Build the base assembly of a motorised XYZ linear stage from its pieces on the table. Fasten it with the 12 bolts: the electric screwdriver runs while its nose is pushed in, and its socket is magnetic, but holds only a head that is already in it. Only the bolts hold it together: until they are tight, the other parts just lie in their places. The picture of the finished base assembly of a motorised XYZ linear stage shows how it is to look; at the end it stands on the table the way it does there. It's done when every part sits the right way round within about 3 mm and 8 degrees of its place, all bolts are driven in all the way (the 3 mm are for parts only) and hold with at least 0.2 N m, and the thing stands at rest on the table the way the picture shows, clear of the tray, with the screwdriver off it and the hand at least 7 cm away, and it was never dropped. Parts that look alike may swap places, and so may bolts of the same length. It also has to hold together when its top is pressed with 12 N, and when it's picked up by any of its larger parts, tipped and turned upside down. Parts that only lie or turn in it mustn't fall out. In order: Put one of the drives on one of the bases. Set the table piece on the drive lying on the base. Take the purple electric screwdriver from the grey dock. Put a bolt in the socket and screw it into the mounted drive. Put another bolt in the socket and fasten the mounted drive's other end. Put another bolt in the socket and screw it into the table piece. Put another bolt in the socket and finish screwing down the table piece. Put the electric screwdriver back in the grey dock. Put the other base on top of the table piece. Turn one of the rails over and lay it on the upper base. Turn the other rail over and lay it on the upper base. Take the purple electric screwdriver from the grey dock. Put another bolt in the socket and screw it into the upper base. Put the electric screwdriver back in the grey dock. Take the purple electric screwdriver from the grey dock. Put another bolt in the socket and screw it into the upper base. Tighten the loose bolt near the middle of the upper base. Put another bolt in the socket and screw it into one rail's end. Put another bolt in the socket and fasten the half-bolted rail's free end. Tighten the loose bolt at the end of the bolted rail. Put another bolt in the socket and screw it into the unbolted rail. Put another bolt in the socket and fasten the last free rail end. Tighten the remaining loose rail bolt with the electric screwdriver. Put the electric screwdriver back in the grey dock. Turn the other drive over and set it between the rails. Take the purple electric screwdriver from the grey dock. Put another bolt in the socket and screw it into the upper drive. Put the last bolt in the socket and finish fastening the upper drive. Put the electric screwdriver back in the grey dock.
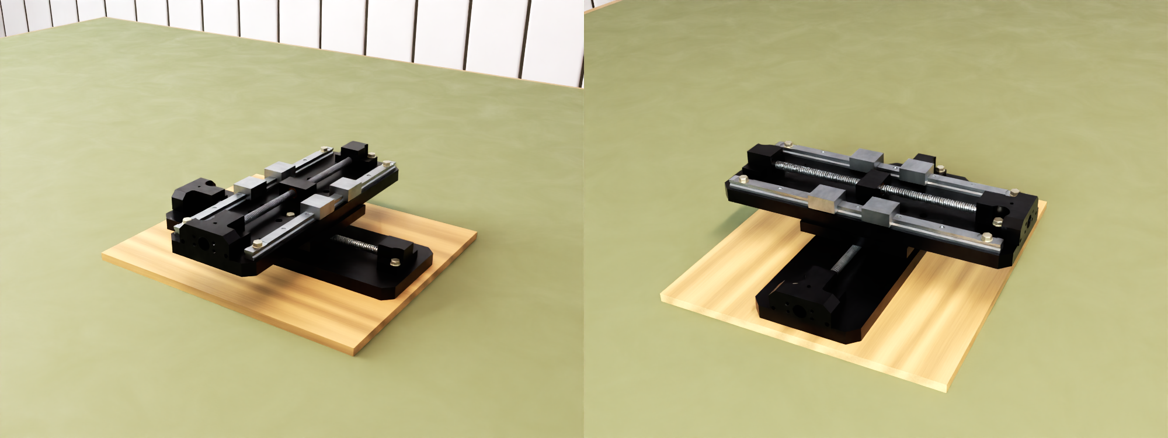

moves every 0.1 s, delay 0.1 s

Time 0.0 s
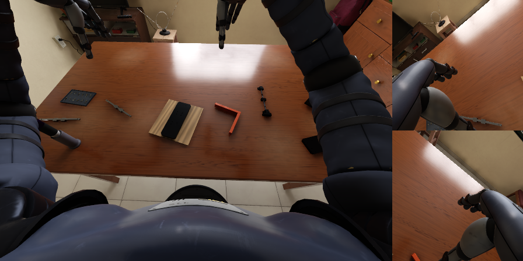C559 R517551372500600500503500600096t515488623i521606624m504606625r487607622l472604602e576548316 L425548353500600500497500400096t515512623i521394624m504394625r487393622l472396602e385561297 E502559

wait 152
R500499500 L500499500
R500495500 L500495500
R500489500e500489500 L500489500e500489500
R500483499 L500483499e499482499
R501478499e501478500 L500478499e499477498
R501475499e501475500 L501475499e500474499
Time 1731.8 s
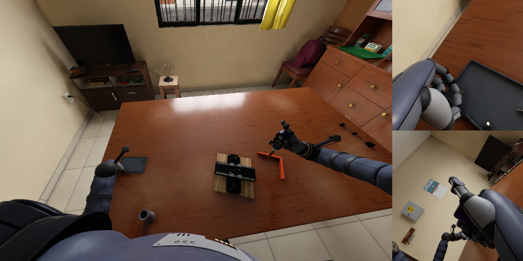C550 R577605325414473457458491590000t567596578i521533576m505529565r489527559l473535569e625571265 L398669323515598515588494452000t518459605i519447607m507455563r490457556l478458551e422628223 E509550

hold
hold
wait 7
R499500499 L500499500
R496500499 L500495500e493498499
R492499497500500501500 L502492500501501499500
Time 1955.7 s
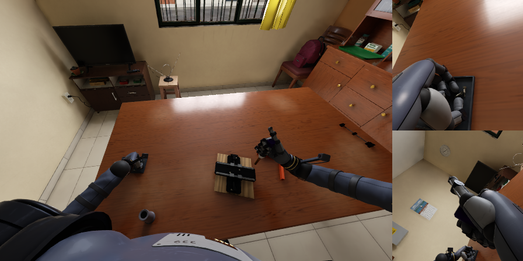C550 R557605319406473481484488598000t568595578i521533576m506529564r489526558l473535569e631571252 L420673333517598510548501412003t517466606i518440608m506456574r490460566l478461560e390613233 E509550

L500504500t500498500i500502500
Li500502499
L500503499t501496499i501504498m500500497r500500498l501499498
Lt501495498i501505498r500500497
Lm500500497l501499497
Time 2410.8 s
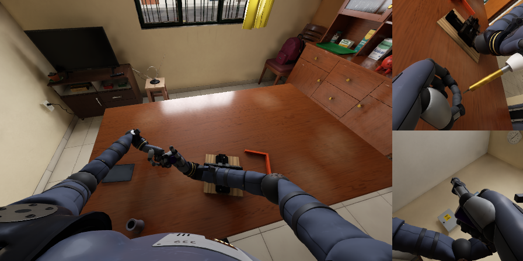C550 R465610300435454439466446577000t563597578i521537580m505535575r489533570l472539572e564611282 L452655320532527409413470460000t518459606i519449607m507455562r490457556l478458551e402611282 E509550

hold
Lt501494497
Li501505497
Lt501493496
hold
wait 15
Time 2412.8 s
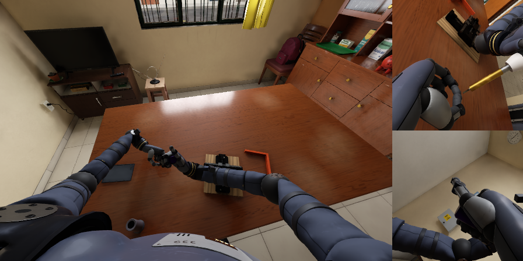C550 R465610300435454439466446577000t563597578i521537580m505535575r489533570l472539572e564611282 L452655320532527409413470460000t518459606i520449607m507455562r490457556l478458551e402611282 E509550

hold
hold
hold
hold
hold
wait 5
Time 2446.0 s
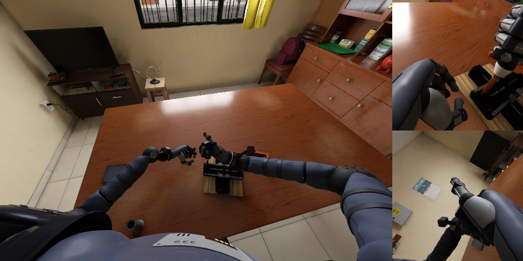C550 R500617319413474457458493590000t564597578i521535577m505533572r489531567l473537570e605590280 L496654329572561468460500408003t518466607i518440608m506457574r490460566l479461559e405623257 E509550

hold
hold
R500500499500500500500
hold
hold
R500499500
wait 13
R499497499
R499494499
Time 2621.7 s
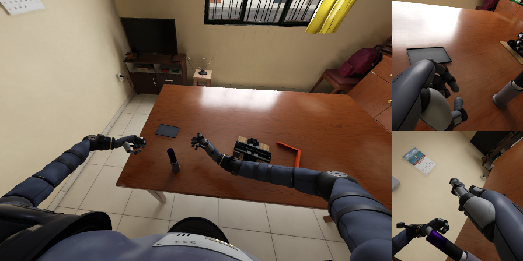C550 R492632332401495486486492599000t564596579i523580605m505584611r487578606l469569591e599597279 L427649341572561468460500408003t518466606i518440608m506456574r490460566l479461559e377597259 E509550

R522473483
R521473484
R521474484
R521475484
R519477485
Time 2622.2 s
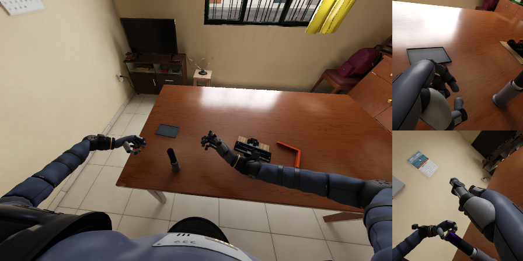C550 R504617323401495486486492599000t564596579i523580605m505584611r487578606l469569591e615589269 L427649341572561468460500408003t518466606i518440608m506456574r490460566l479461559e377597260 E509550

R517479488
R512485491
R507492494
R503496497
hold
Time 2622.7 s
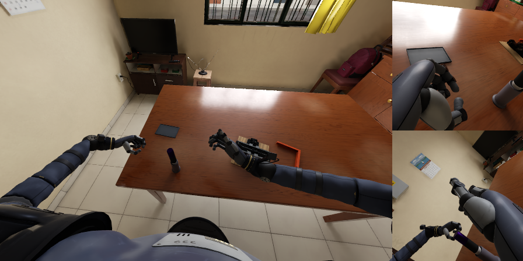C550 R512608317401495486486492599000t564596579i523580605m505584611r487578606l469569591e623582263 L427649341572561468460500408003t518466606i518440608m506456574r490460566l479461559e377597260 E509550

R500500500
hold
hold
hold
hold
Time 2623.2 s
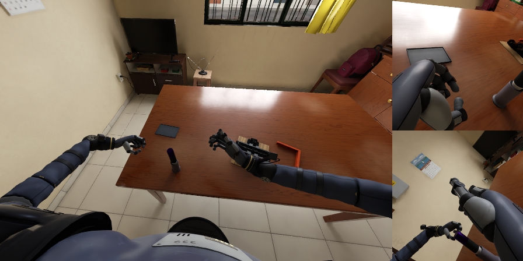C550 R512608317401495486486492599000t564596579i523580605m505584611r487578606l469569591e623581262 L427649341572561468460500408003t518466606i518440608m506456574r490460566l479461559e377597260 E509550

hold
hold
hold
hold
hold
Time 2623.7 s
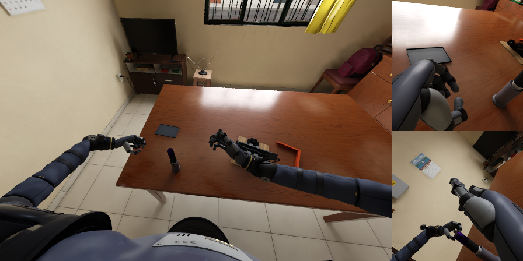C550 R512608317401495486486492599000t564596579i523580605m505584611r487578606l469569591e623581262 L427649341572561468460500408003t518466606i518440608m506456574r490460566l479461559e377597260 E509550

done
